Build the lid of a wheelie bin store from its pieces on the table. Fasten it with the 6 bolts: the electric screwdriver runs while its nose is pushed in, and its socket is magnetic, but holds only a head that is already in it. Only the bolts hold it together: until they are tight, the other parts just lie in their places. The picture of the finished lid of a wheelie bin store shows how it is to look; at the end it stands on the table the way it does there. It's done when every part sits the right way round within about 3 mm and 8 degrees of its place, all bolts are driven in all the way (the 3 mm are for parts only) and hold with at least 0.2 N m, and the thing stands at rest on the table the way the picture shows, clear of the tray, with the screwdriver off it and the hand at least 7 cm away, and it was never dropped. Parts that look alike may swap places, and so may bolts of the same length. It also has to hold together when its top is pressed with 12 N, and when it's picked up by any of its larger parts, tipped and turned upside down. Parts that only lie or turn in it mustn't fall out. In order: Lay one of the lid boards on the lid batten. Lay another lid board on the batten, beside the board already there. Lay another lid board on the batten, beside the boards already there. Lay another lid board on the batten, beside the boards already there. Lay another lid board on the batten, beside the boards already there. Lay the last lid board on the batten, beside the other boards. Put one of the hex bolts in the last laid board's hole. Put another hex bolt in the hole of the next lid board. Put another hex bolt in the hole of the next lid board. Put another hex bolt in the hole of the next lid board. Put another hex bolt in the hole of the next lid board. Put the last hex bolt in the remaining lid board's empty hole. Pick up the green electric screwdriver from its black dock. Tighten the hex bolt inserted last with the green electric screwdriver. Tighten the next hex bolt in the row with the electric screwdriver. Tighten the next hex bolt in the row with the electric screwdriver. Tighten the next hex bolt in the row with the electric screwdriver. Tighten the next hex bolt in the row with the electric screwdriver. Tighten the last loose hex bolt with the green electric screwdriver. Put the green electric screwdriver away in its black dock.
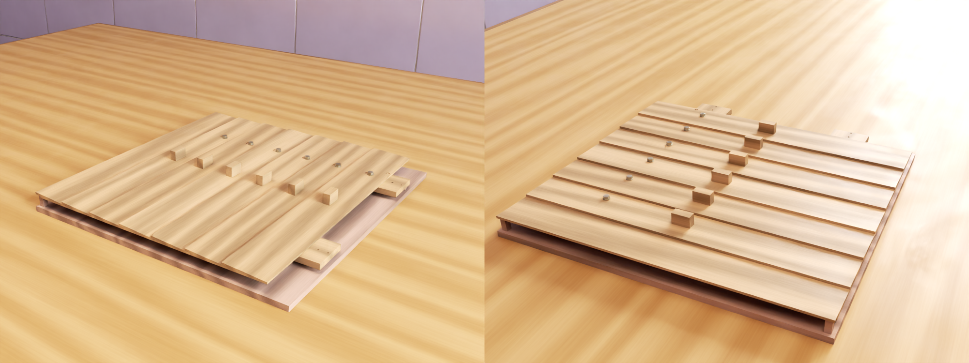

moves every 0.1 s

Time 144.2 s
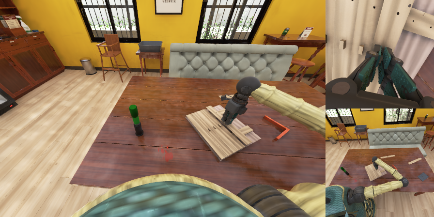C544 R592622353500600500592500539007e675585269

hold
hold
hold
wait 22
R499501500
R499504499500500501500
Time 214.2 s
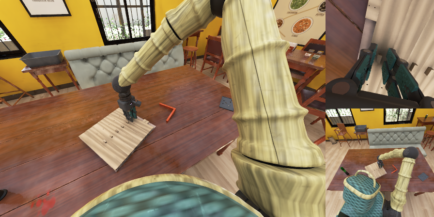C544 R447625364501600500444500417022e537490342

hold
hold
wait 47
R500499500
R500494500
R500486500
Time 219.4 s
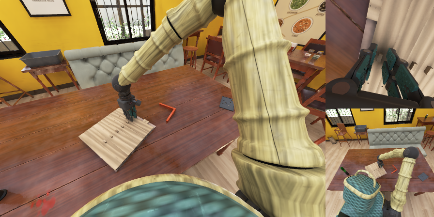C544 R447623365501600500444500417022e537489341

R503474500500501500500
R509468501499503500500
R522475504499507500500e528488491
R534486506499511500500
R543495508499513499500e533491491
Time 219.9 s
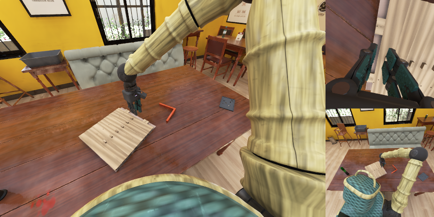C544 R459611366500600499434499425022e549483336

R548498509500515499500
R549500509500516499500e533492490
R548500508499516499503
R548502509499516499500
R548502511499516498500e530497489
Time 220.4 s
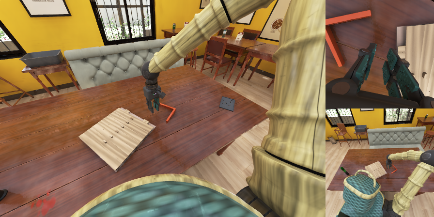C544 R485612371500600497415499448025e567479330

R548502510499515498495
R548501511499515499500
R548501511499516499500e530498488
R548501511499516499500
R548502511499515499500
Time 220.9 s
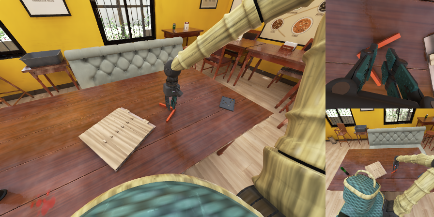C544 R512612376500600495403499475020e584478324

R548501511499515499500e527500488
R547500512499515499500
R547500514500516499500e524502489
R547501514500516499500
R547501512499516499500e522503489
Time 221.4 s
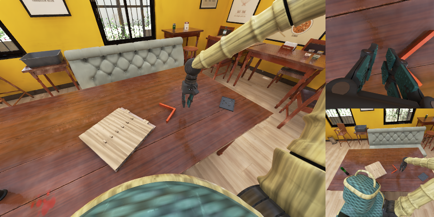C544 R537613383498600494400499504020e599480317

R547501512499515499500
R548503512499515499500e520505490
R548503512499516499500
R548502512499516499500e520506491
R549501512499515499500
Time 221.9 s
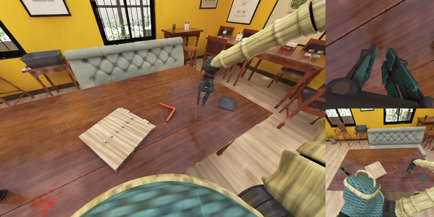C544 R564615389496600492405499533020e611483311

R549502511500515499500e519506491
R547502511500515499500
R546502511499516499500
R547501513499516500500e515508494
R548501514500516500500
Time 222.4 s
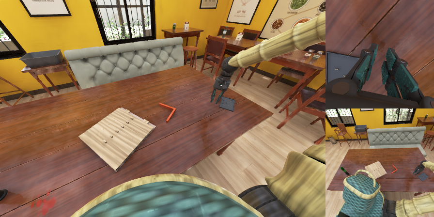C544 R590616395494599492419500559020e621487306

R548503512500515500500e515510496
R543507510499514499500
R533516509499511499500e510513506
R521523507500507499500
R510522504
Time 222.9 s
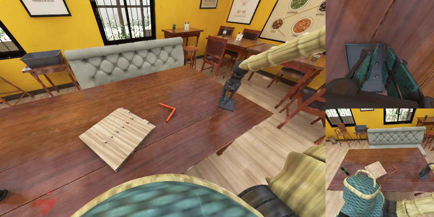C544 R607622399492599492432500573020e627494308

R503515502
R499506500
hold
hold
hold
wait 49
